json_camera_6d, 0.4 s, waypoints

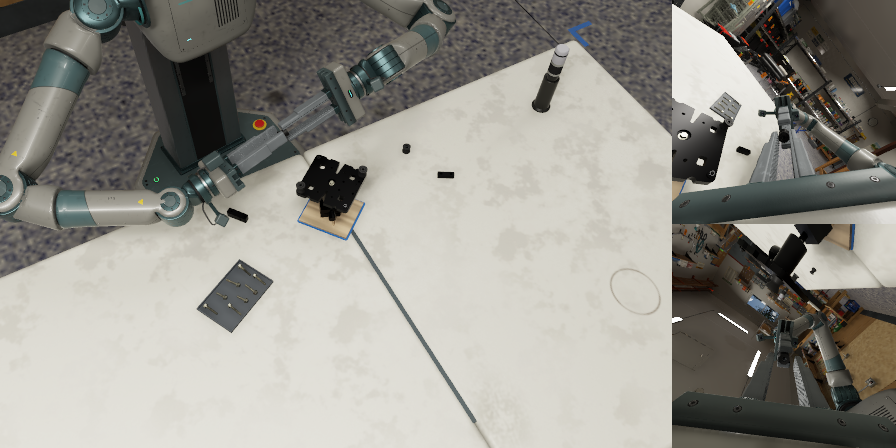R -127 -186 1462, 79 -58 17, -45 -38 81, 36. L -102 -200 1469, -81 57 -15, -41 -72 -56, 19. Base. Camera 2128, 1 -53 -85
{"right": {"position": [-0.127, -0.186, 1.462], "rotation": [0.409, 0.720, 0.560, -0.449, -0.376, 0.811], "gripper": 0.036}, "left": {"position": [-0.102, -0.200, 1.469], "rotation": [0.427, 0.389, -0.816, -0.406, -0.724, -0.558], "gripper": 0.019}, "base": [0.000, 0.000, 0.000]}

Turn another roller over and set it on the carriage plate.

{"right": {"position": [-0.192, -0.141, 1.448], "rotation": [0.409, 0.720, 0.560, -0.448, -0.376, 0.811], "gripper": 0.036}, "left": {"position": [-0.063, -0.153, 1.458], "rotation": [0.298, 0.567, -0.768, -0.697, -0.420, -0.581], "gripper": 0.008}, "base": [0.000, 0.000, 0.000]}
